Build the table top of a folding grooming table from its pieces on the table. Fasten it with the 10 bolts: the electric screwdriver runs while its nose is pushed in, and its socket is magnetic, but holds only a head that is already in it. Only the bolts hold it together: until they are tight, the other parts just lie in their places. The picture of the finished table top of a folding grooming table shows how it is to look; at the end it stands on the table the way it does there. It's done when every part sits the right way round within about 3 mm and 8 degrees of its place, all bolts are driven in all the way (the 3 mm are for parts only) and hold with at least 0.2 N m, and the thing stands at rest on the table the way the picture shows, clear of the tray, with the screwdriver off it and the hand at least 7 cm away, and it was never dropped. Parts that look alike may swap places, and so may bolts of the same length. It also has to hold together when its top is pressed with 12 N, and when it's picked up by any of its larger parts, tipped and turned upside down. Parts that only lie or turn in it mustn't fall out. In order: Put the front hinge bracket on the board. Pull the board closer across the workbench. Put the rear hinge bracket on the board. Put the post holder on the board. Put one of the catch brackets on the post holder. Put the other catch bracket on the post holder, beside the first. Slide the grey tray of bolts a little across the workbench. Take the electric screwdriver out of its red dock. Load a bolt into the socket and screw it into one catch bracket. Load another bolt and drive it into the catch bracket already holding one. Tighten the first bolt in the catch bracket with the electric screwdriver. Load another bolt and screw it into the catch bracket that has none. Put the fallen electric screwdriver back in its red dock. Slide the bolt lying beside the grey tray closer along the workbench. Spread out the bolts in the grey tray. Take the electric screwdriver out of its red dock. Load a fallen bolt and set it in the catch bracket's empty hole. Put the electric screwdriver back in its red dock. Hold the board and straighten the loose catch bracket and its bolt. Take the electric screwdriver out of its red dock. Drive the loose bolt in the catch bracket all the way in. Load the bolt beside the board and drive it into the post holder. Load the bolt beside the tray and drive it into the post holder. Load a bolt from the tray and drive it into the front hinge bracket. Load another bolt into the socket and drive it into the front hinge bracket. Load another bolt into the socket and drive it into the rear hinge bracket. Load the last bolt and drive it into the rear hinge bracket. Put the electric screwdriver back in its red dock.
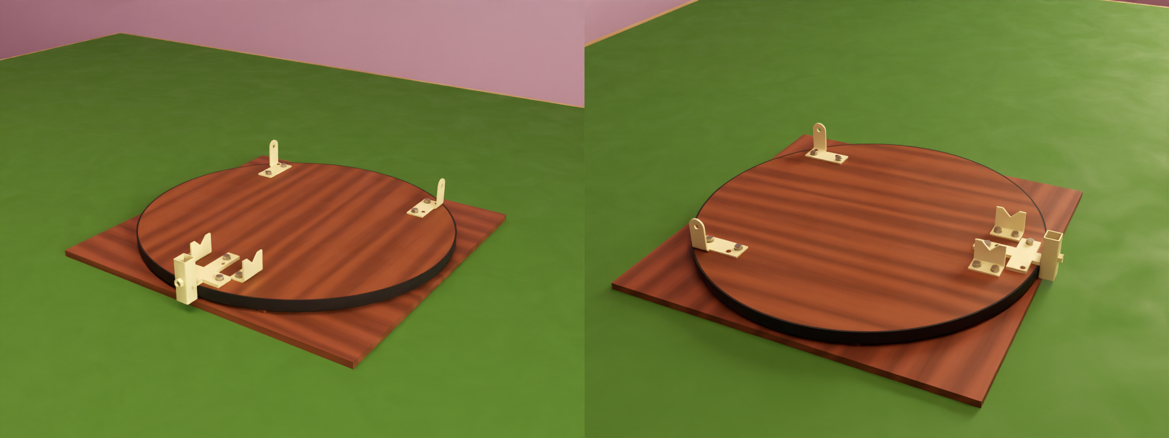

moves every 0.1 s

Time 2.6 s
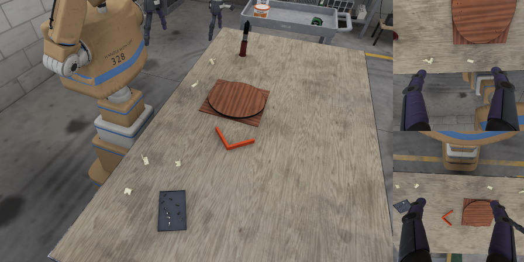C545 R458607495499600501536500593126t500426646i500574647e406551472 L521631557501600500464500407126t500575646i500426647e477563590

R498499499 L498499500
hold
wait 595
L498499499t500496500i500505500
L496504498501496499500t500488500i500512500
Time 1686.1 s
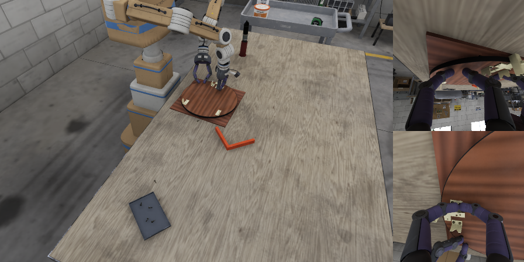C545 R532698534504598518452517414000t500493630i500508632e480603514 L505695545496574433600500494014t500516646i500484647e526617638

hold
Ri500475477
R498496500
R498495500
hold
Lt500503502
Li500489504
hold
hold
hold
Li500490504
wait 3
Li500491504
hold
hold
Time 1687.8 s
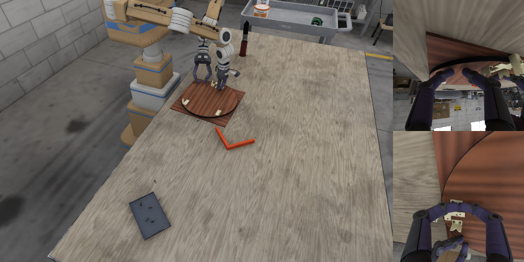C545 R532697534504598518452517414000t500493631i500508632e480602514 L505695545496575433600499494014t500515646i500484647e526617638

hold
hold
hold
Li500492504
hold
hold
hold
Li500492504
hold
hold
Lt500503501
Ri500475476
Li500492504
hold
hold
hold
Li500492503
hold
Lt500502501
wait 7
Li500493503
Li500493504
hold
Li500494504
hold
Lt500501501
hold
hold
hold
Rt500512491
Li500493503
hold
hold
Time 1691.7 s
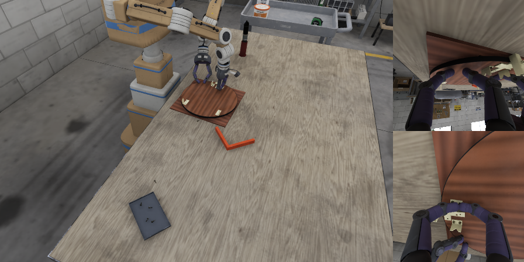C545 R532697533504598518452518414000t500493632i500508632e480602514 L505695545496574433600500494014t500515646i500484647e526617638

Lt500501501
hold
R498495499
hold
R498495499 Li500494503
R498495498i500477478
R498495499t500516487i500478482
R498498501i500479484
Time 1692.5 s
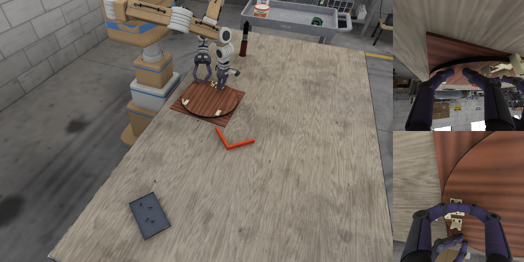C545 R532696533505598518452518414000t500494630i500504630e480601513 L505695545496574433600499494014t500515646i500484647e526617638

R499499502
R499499502t500514490 Li500495503
hold
R498499499
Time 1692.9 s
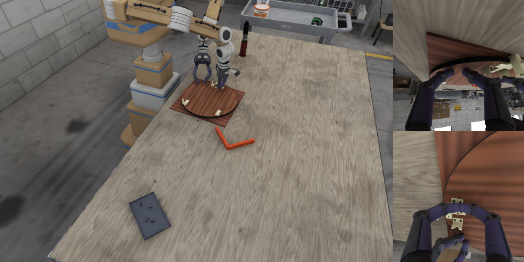C545 R532696534504598518452518414000t500495630i500504630e480601514 L505695545496574433600499494014t500515646i500484647e526617638

R497499498
R497499497
R498499498
R499499501
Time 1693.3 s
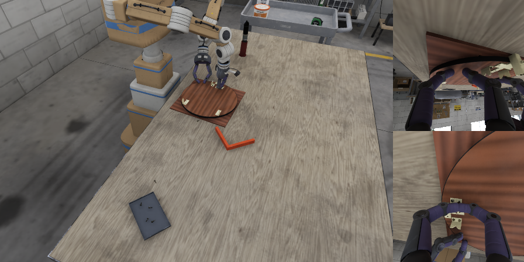C545 R531696533504598518452518414000t500495630i500504630e480601513 L505695545496574433600499494014t500515646i500484647e526617638

Lt500501502
R499499502
hold
Li500496503
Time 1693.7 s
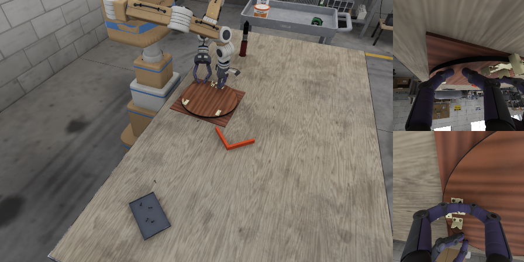C545 R532696534504598518452517414000t500495630i500504630e480601514 L505695545496574433600499494014t500515646i500484647e526617638

R499499500
Lt500502501
hold
Li500497502
hold
hold
hold
Lt500502500
hold
hold
Lt500501501
hold
Lt500500501
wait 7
Lt500500501
hold
hold
hold
hold
hold
Li500497502
hold
hold
Li500498502
R498499499
hold
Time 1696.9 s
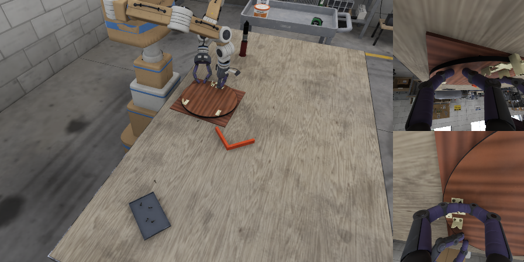C545 R532696534504598518452518414000t500495630i500504630e480601514 L505695545496574433600499494014t500515646i500484647e525617638

hold
hold
Lt500501501
hold
Li500499502
hold
hold
hold
hold
hold
hold
hold
Li500499502
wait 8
Li500500502
R499499500i500480485
R499497500t500507494i500488491
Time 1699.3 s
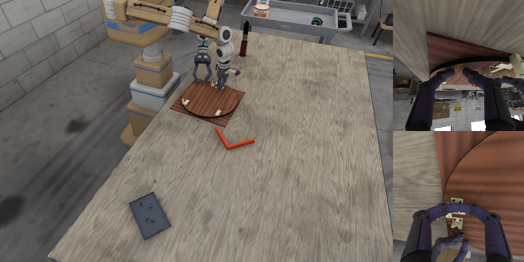C545 R532695534504598518452517414000t500495630i500504630e480601514 L505695545496574433600499494014t500516646i500485647e525617638

R498495499t500494500i500504498
R499494499t500487500i500514500
R499494499t500487501i500514501
R499495499
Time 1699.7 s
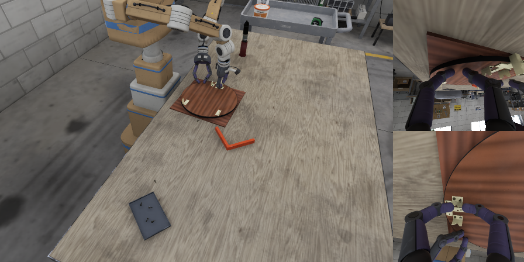C545 R532693533504598518452517414017t500482630i500516630e480600513 L505695545496574433600499494014t500516646i500485647e525617638

R499495499t500497500
hold
Li500499501
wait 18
Li500500501
hold
hold
hold
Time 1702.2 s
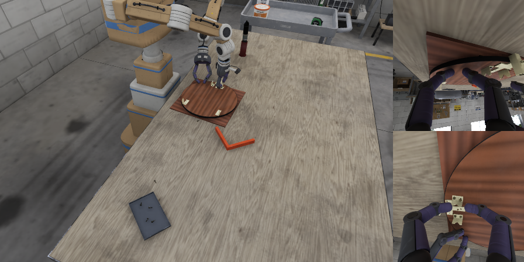C545 R532693533504598518452517414021t500481630i500518630e480599513 L505695545496574433600499494014t500516646i500485647e525617638

hold
hold
hold
hold
Li500501501
hold
hold
hold
hold
hold
hold
hold
hold
hold
hold
hold
hold
hold
hold
Li500502502
hold
hold
Lt500499500
hold
Li500500501
hold
hold
hold
Li500500501
hold
Lt500498500
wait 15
R499497499
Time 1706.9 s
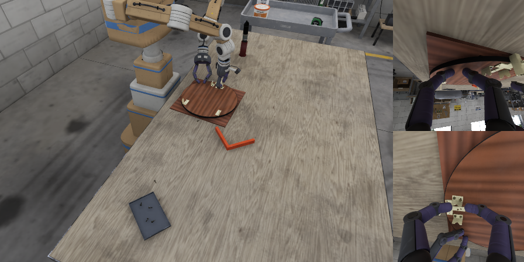C545 R532693533504598518452518414021t500481630i500518630e480599513 L505695545496574433600499494014t500516646i500485647e525617638

R499491499 L498512501
R498484497 L498510501
R494478493 L498508501
R489475488 L498506501501500500500
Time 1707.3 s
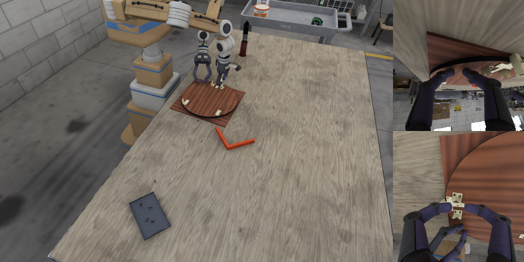C545 R531687532505598517452518414021t500481630i500518630e478594509 L505695545496575434600499494014t500516646i500485647e525617638

R483474482 L498504501e499500497
R479474478 L498501501500500499500
R480478479 L499497502t500498500
R484482484 L501491504
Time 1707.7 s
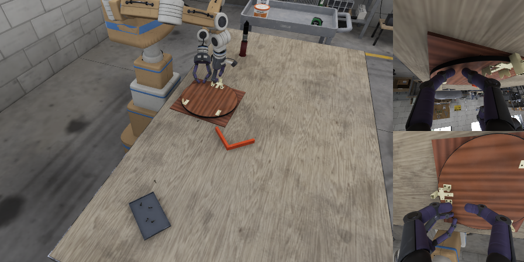C545 R524676523505598518452518414021t500481630i500519630e471586497 L505695545497575434600499494012t500514646i500486647e526616638

R491490493 L502483508t500501500
R496496499 L504476513i500500499
L506472519
L508472521
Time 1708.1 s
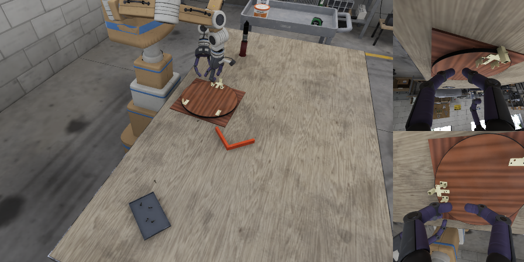C545 R522674520505598518452518414021t500481630i500519630e469584495 L507686551497575434600498494013t500515646i500486647e530609644

L508476519
L506482515
hold
L500497502
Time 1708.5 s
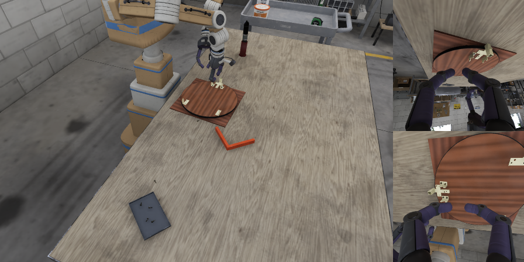C545 R522674521504598518452518414021t500481630i500519630e469584495 L509678557497575434600498494013t500515646i500485647e533604650

Le500498499
hold
hold
hold
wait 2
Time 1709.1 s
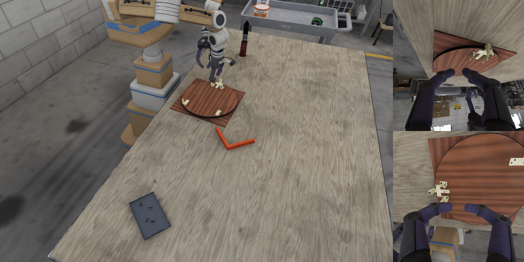C545 R522674521504598518452518414021t500481630i500519630e469584495 L509678556497575434600499494013t500515646i500485647e533603650

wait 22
L499498502t500506500i500494500
L500496508501499501500t500518500i500482500
L502493516503498502500t500524500i500475500
L506490526505497502500i500480500
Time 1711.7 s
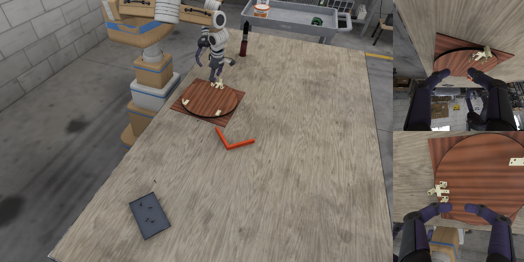C545 R522674521504598518452518414021t500481630i500519630e469584495 L510677560497576435600500495042t500531646i500472647e533602652

L509487534507496502500
L510486541509495503500e504475524
L510485545509494504500
L510484547510494503500
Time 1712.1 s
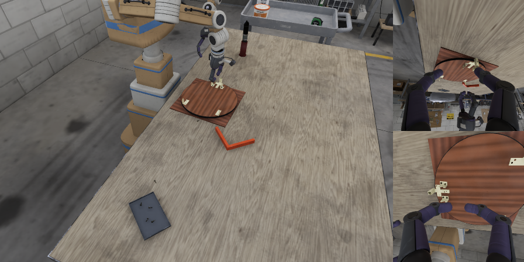C545 R522674521504598518452518414021t500481630i500519630e470584495 L514672577498583444600505503063t500540646i500460647e535592664

L510483547510494503500
L511483548510493503500e495474530
L512484548511493503500
L514485546511494503500
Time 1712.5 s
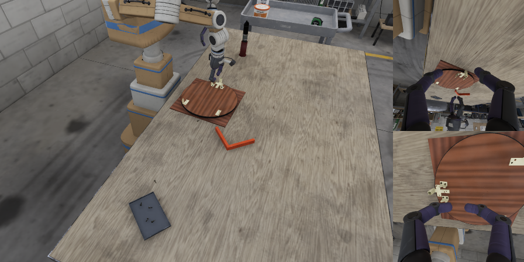C545 R522674521504598518452518414021t500481630i500519630e469584495 L518666595499589454599508513063t500540646i500460647e533581678

L517487543510494502500
L523490541510493502500
L529493537510493502500e493489517
L533496534510493502500
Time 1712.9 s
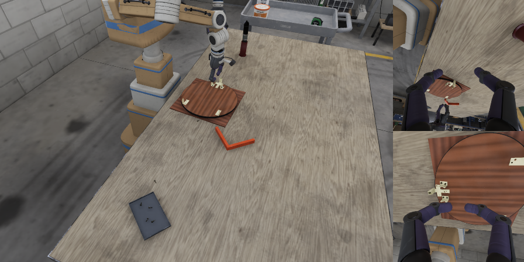C545 R522674521504598518452518414021t500481630i500519630e470584495 L529661616500595468596509525063t500540646i500460647e529576689

L534497534510493501500
L535498534510493500500
L537498534510493500500
L537498532509493500500
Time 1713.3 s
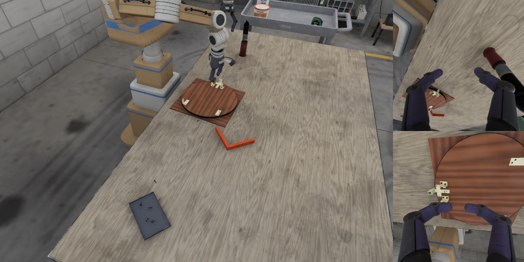C545 R522674521504598518452518414021t500481630i500519630e470584495 L544661631500598482593506536063t500540646i500460647e527575693

L537497532509493500500
L534497529509494499500e502494487
L529498524508494499500
L523497518506495499500
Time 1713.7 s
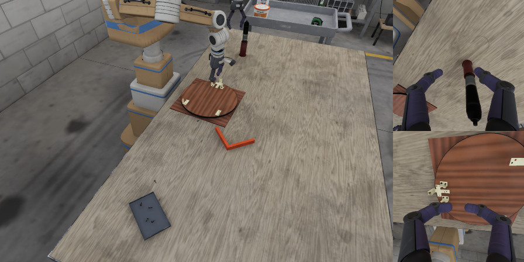C545 R522674521504598518452517414021t500481630i500519630e470584495 L559661645500600494589503545063t500540646i500460647e527573690

L515497512505497499500
L507498507
hold
hold
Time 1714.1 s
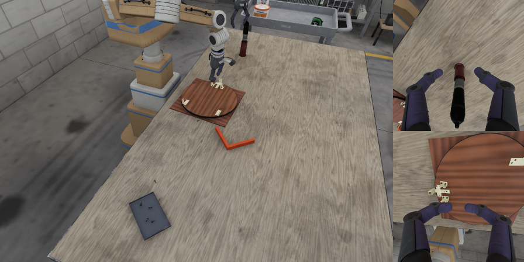C545 R522674521504598518452518414021t500481630i500519630e470584495 L564660648501600498588500548063t500540646i500460647e528573688

hold
hold
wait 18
L500499496500500499500
L502502491
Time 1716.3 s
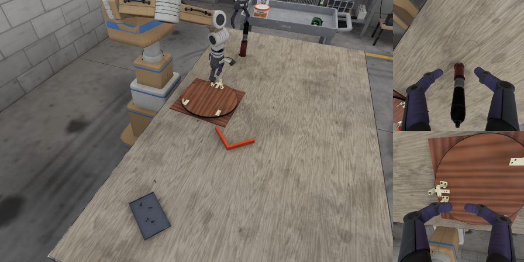C545 R522674521504598518452517414021t500481630i500519630e470584495 L564661648502600498588500548063t500540646i500460647e528573688

L505505485501500499500
L507507479501500498500t500498500i500502500
L508507477501500498500t500495500i500505500
L509507478501500498500
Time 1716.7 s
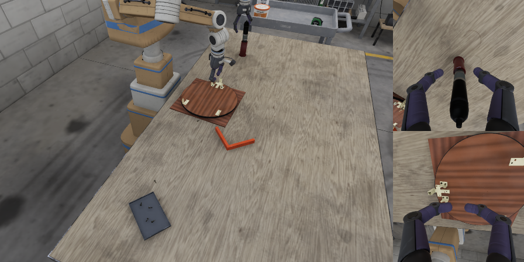C545 R522674521504598518452517414021t500481630i500519630e470584495 L568664638503600500588497548058t500537646i500463647e531575678

R498498500 L508505480t500495500i500505500
L506504484t500498500
L504502488500500499500t500491499i500512498
L503502492t500484496i500522494
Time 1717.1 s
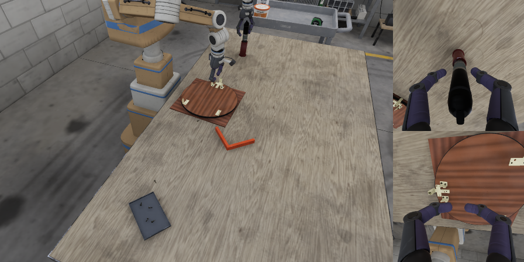C545 R522674521504598518452518414021t500481630i500519630e469584495 L571667632504600500588496548043t500530646i500471646e532577670

Lt500499500i500501500
Lt500506501i500493502
Lt500510502i500487503
Lt500504501i500494501
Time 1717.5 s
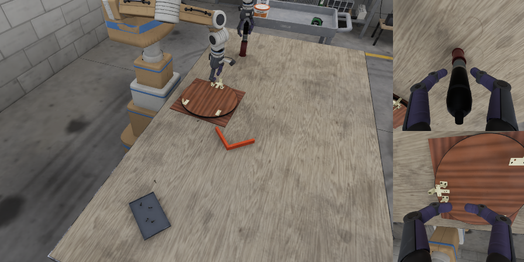C545 R522674521504598518452518414021t500481630i500519630e469584495 L572667631505600500588496548048t500533646i500469647e533578669

Li500498500
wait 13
L499500500
L499504500
L500507501
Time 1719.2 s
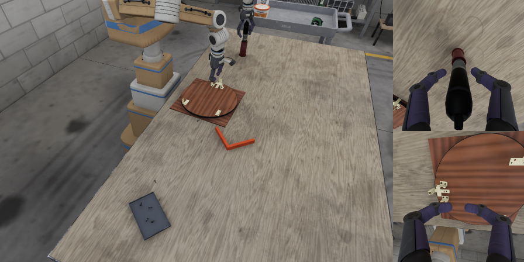C545 R522674521504598518452518414021t500481630i500519630e469584495 L572668631505600500588496548048t500533646i500468647e533578668

L500507501
L499504500
hold
hold
Lt500494500i500505500
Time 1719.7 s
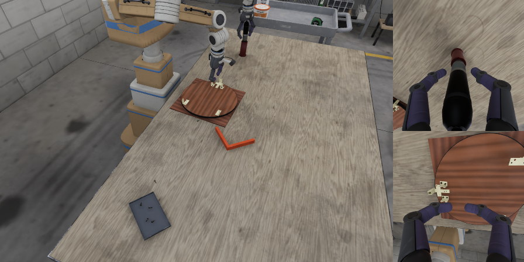C545 R522674521504598518452518414021t500481630i500519630e469584495 L573670631505600500588496548048t500533646i500468647e533580668

hold
Lt500494500i500505500
Lt500494500i500505500
Lt500494500i500505500
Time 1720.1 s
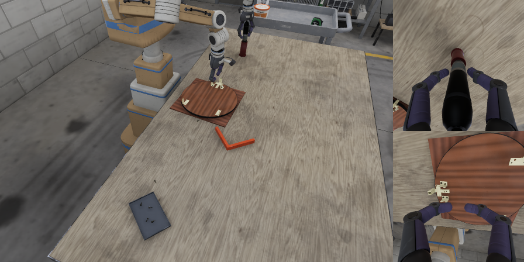C545 R522674521504598518452518414021t500481630i500519630e469584495 L573670631505600500588496548036t500526646i500473647e533580668

Lt500494500i500505500
Lt500494500i500505500
Lt500499500i500505500
Lt500497499i500501500
Lt500488495i500515494
Lt500478491i500528488
Lt500473487i500535482
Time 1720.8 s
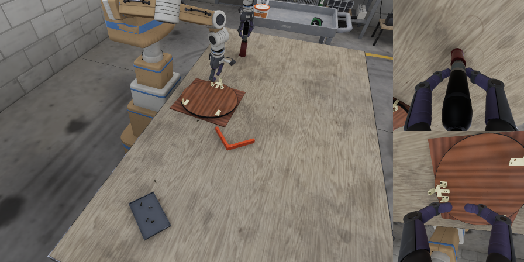C545 R522674521504598518452518414021t500481630i500519630e469584495 L573670631505600500588496548023t500520646i500479646e533580668

Lt500474488
hold
L497500500
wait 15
Lt500483493i500524490
Lt500496499i500506499
Lt500502500i500499500
Lt500503500i500496500
Lt500506500i500494500
Lt500506500i500494500
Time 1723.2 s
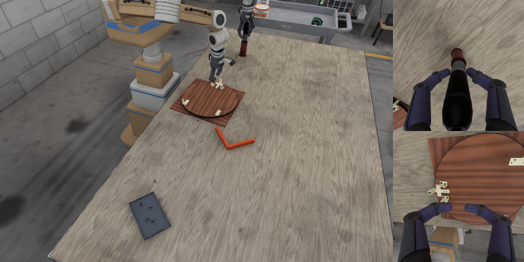C545 R522674521504598518452518414021t500481630i500519630e469584495 L572670631505600500588496548034t500525646i500475647e533580668

Li500497500
Lt500501500
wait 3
L498499500
L498498500
L498498501
hold
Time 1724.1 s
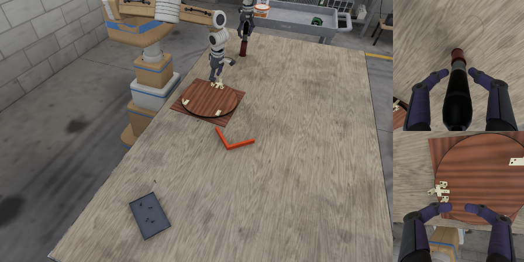C545 R522674521504598518452518414021t500481630i500519630e469584495 L572670631505600500588496548038t500528646i500473647e533579668

L498500501
L498501501t500497500i500502500
L498501501t500494500i500505500
hold
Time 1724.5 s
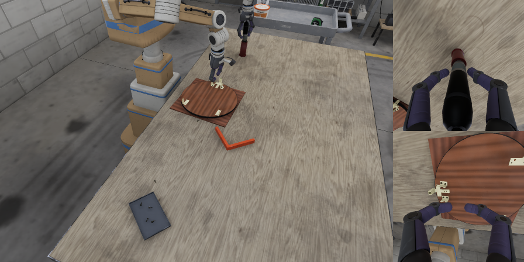C545 R522674521504598518452518414021t500481630i500519630e469584495 L572670631505600500588496548034t500525646i500474647e533580668

Lt500494500i500505500
Lt500499499i500505500
Li500505500
Lt500496499i500503499
Lt500485496i500516494
Lt500476491i500528487
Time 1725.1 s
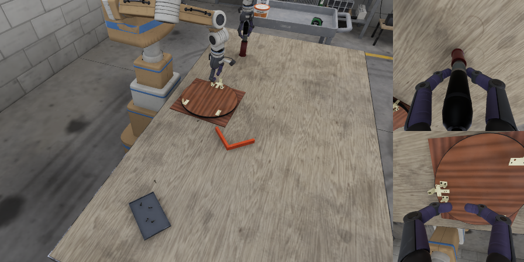C545 R522674521504598518452518414021t500481630i500519630e469584495 L572670632505600500588496548025t500521646i500480646e533580668

Lt500473488i500534482
hold
Li500535482
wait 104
Lt500479492i500529487
Lt500492497i500512496
Lt500501500i500499500
Lt500503500i500497500
Lt500504500i500495500
Lt500506500i500494500
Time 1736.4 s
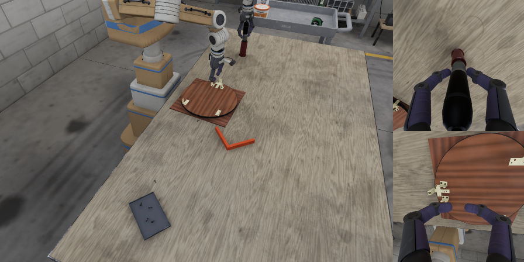C545 R522674521504598518452518414021t500481630i500519630e469584495 L572670632505600500588496548032t500525646i500476646e533580668

Li500496500
Lt500502500
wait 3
L499499500
L499498500
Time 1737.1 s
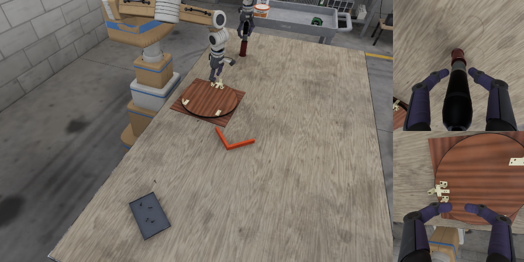C545 R522674521504598518452518414021t500481630i500519630e469584495 L572670631505600500588496548038t500528646i500473646e533579668

L498498501
hold
L498500501
L499501501t500495500i500504500
